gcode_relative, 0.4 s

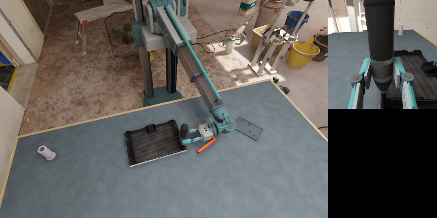R 797 -95 139, 0 -100 -1, -100 0 0, 34. Base. Camera 1177 -277 909, -59 14 -79, 27 96 -3

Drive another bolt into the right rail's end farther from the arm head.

G91 G1 X0.8 Y0.9 Z-1.4 A0.0 B0.0 C0.0 S0.0
